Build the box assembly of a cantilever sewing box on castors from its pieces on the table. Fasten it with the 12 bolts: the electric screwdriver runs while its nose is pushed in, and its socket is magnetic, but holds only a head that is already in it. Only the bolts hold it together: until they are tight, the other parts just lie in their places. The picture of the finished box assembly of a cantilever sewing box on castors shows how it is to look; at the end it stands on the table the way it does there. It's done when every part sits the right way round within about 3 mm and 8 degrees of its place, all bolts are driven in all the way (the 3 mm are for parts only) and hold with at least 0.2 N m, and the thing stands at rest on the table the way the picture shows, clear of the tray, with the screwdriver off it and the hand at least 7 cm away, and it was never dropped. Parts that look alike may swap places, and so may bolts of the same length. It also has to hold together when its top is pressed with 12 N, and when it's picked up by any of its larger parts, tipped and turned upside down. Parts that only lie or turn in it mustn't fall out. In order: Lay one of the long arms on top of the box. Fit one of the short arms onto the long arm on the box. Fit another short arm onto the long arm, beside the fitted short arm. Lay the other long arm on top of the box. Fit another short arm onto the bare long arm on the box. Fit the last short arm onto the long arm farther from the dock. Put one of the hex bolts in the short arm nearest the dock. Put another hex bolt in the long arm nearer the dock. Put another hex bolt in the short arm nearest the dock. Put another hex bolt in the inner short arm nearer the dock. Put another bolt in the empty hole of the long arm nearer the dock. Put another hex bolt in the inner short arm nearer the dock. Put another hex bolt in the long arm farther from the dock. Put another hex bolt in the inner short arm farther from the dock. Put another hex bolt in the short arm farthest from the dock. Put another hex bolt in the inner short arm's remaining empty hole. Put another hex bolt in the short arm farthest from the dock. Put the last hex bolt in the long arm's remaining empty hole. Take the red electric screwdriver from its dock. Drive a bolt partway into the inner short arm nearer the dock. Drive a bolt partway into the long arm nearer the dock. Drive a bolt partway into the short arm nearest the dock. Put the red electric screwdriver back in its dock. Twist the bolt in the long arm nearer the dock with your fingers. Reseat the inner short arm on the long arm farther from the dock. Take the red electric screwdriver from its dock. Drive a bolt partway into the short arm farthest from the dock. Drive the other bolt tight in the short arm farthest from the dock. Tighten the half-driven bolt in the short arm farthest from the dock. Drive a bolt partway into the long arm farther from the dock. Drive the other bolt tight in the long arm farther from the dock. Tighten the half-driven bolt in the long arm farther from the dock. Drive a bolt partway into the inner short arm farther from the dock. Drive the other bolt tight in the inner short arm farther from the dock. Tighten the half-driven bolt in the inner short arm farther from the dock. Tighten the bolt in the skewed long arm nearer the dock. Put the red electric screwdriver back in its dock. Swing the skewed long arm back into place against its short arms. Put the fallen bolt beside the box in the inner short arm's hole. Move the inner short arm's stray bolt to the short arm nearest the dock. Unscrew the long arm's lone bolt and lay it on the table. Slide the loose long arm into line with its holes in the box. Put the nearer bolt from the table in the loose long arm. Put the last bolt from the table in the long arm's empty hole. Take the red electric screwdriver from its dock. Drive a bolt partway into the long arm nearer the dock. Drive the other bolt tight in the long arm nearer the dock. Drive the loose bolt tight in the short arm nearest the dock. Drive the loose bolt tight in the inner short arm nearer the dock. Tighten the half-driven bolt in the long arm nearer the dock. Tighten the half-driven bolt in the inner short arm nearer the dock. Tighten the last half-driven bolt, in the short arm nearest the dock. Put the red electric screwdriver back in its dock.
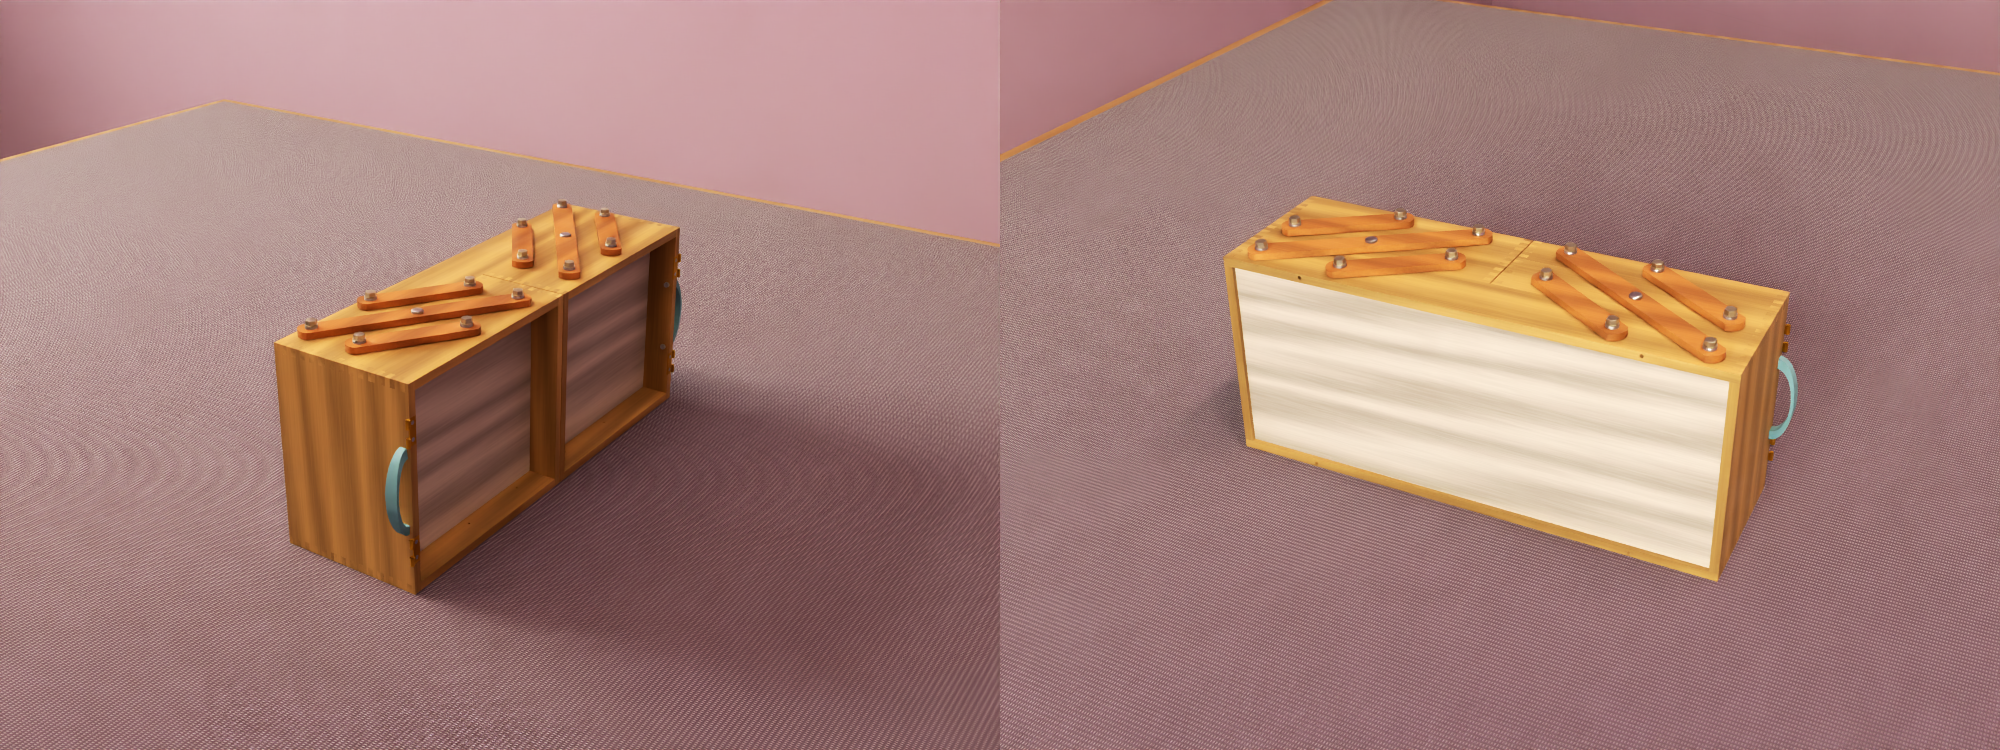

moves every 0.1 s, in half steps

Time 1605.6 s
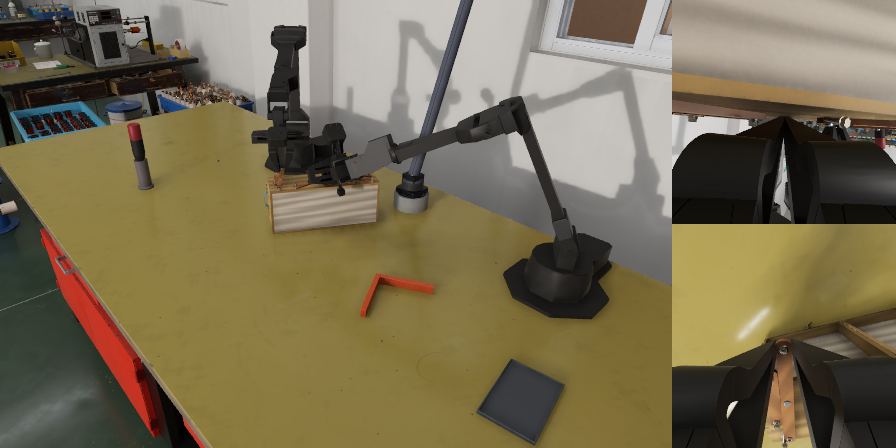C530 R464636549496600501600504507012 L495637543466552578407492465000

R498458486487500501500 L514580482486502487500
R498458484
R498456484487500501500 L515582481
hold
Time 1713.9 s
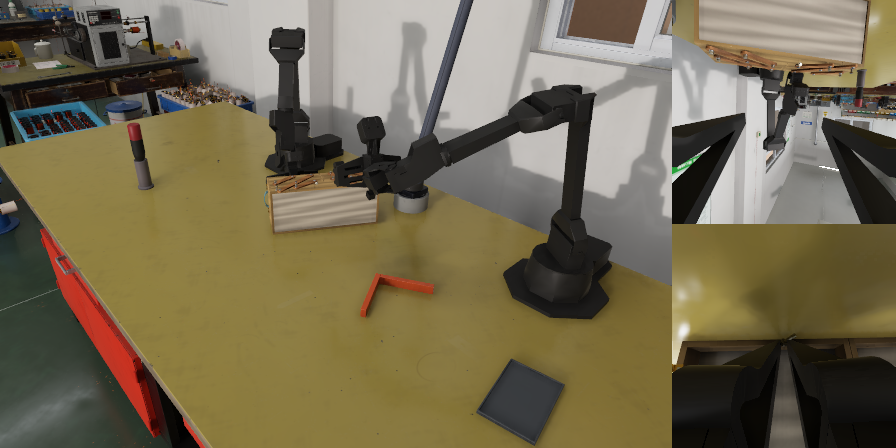C530 R478663542527564428593503538005 L511616505466537587406494466066

hold
hold
hold
hold
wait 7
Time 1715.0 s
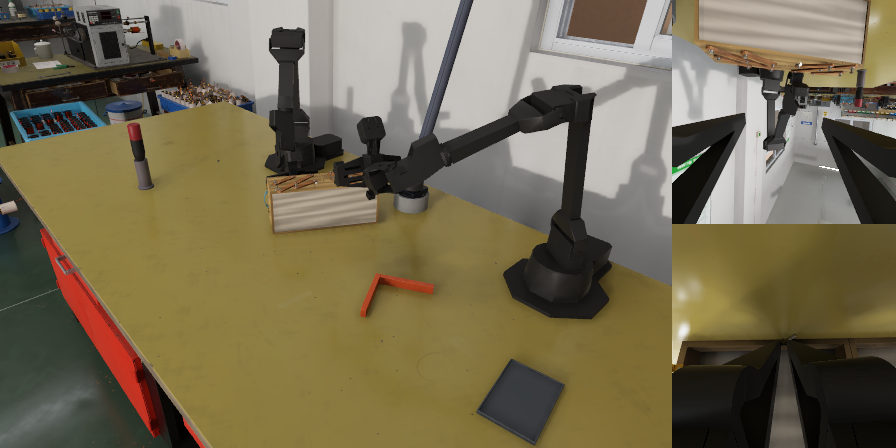C530 R478663542527564428593503538005 L511616505466537587406494466066

hold
hold
hold
hold
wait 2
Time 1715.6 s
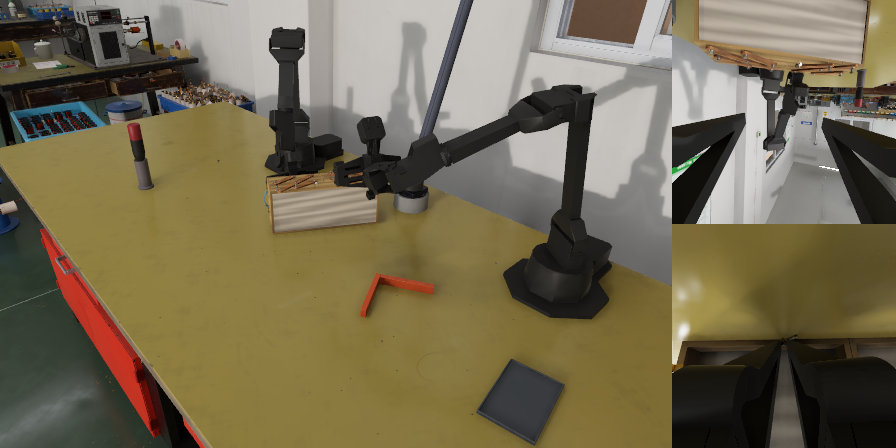C530 R478663542527564428593503538002 L511616505466537587406494466066

hold
hold
hold
hold
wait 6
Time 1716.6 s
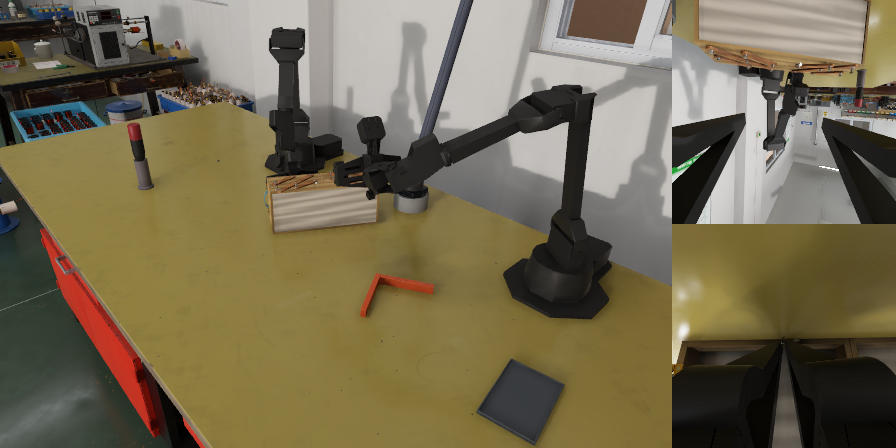C530 R478663542527564428593503538002 L511616505466537587406494466066

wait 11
R502492495
R500488496496500500500
R496484498
R495482502
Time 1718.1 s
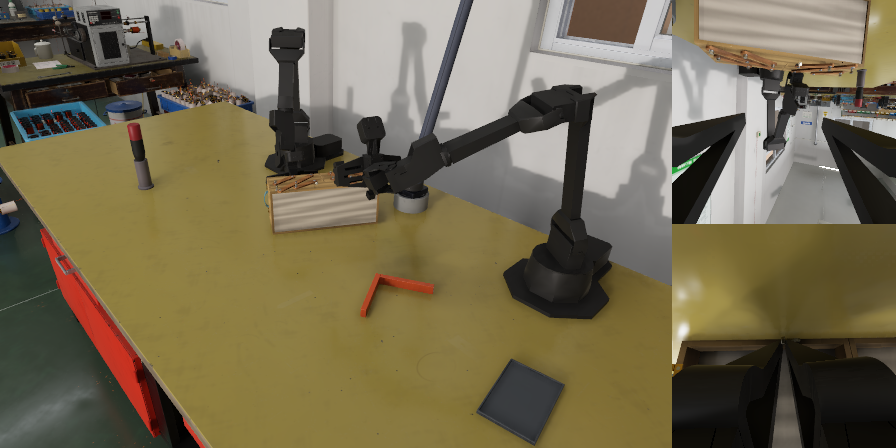C530 R479663542527564428592503538002 L511616505466537587406494466066

R493480506496502500500
R490480507
R490478509
R489478510
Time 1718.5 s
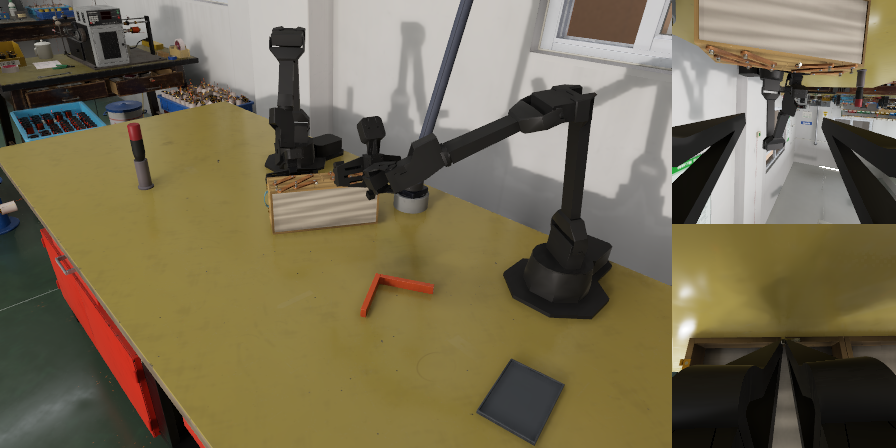C530 R478662544527564428593504538002 L511616505466537587406494466066

R484478512496502498500
R478478514
R471476516
R467476516
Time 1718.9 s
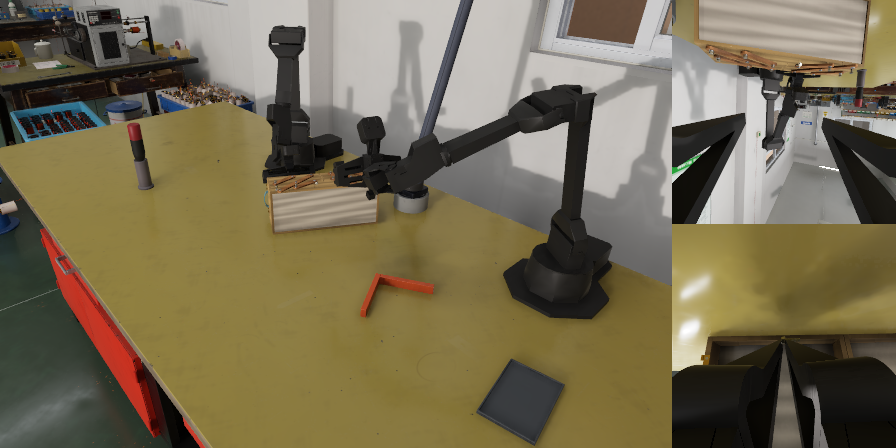C530 R475660546527564428593503537002 L511616505466537587406494466066

R461476513
R454478510
R447480507497502501500
R438484505497504501500
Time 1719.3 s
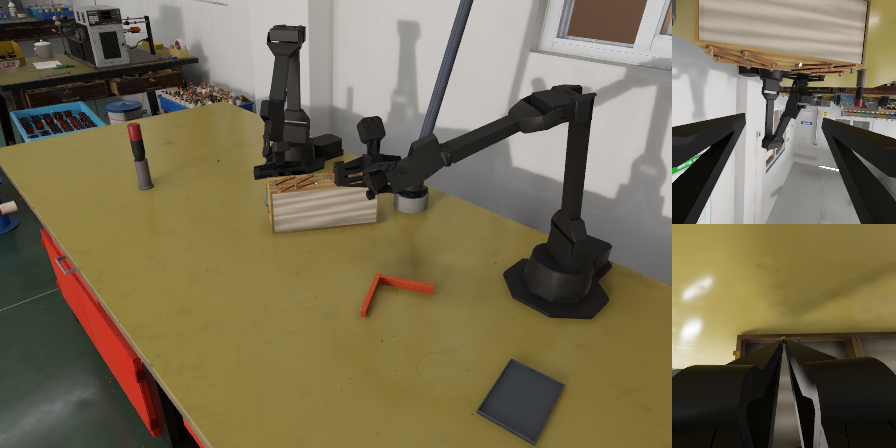C530 R468659549526565428593502536002 L511616505466537587406494466066

R431488502497504501500
R426486498497504501500
R424486494497506501500
R424490494497506501500
